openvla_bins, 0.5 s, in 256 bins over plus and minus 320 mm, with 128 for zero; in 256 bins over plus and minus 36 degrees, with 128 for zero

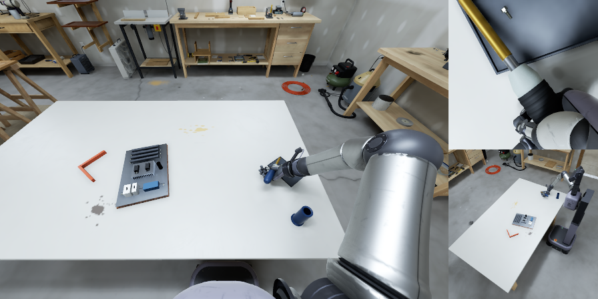R 177 80 713, -81 -29 51, 9 80 59, 0, tips 14 55 98, 17 61 105, 4 32 101, -10 44 100. Base. Head 0 50. Camera 1407, 0 -65 -76

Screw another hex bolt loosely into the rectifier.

128 128 128 128 128 128 0 128 128 128 128 128 128 128 128 128 128 128 128 128 128 128 128 128
